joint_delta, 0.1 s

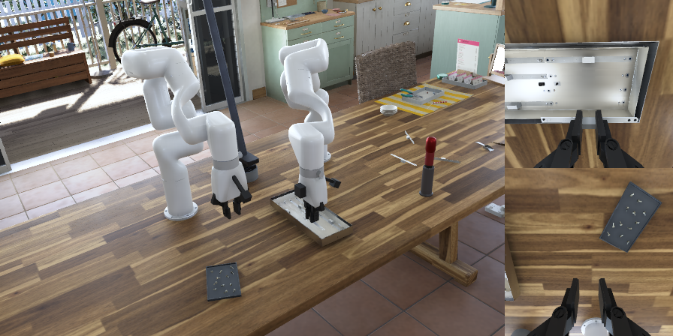R joints -9 -20 14 146 6 53 0, 409 -300 171, 0 0 -100, 0 -100 0, 27. L joints 63 30 -25 105 18 48 115, 481 -46 80, 0 -2 -100, 100 -8 0, 17. Camera 1476 -857 920, -76 46 -46, 55 83 -8

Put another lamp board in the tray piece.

L498509503500505492505492
